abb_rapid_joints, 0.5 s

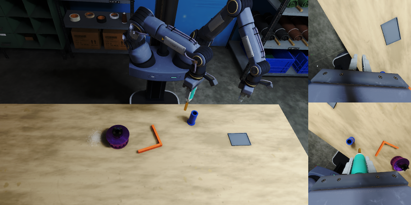R joints -27 50 20 61 -30 85 3, 503 71 267, 1 1 -100, 71 -70 0, 35. L joints -7 25 -38 97 -3 53 35, 429 399 152, 0 0 -100, 87 -49 0, 14. Torso joints 479. Base. Camera 1146 -197 987, -63 10 -77, 5 100 8
T_ROB_R: MoveAbsJ [-27.0,50.4,20.0,60.9,-30.1,85.4,2.6], vmax, fine, tool0;
T_ROB_R: g_MoveTo 34.8;
T_ROB_L: MoveAbsJ [-7.0,25.2,-38.5,97.3,-2.7,53.0,34.5], vmax, fine, tool0;
T_ROB_L: g_MoveTo 13.6;
Set_torso [479.3];
Set_base [0.0,0.0,0.0];

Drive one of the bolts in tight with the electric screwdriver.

T_ROB_R: MoveAbsJ [-14.0,42.7,20.2,66.2,-30.7,84.5,-9.1], vmax, fine, tool0;
T_ROB_R: g_MoveTo 0.0;
Set_base [0.0,0.1,0.0];
